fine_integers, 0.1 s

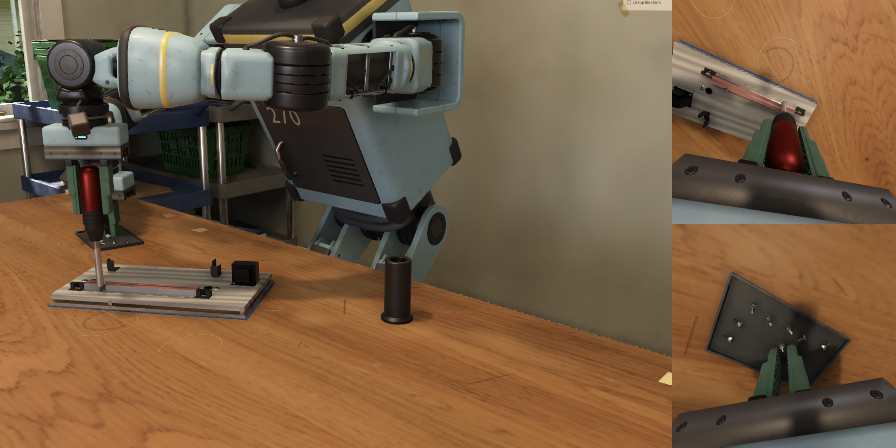R 419 -248 16, -7 -4 -100, 49 -87 0, 11. L 616 77 156, 0 0 -100, 70 -71 0, 33. Base. Camera 1118 1070 409, -69 -67 -26, -69 72 0
41915,-24816,1580,30128,7906,-1251,1066,61621,7688,15613,29038,11916,-22,3255,0,0,0

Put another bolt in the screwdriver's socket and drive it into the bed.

41902,-24826,1509,30124,7908,-1274,1073,61635,7664,15453,29053,11921,-23,2259,1,4,0
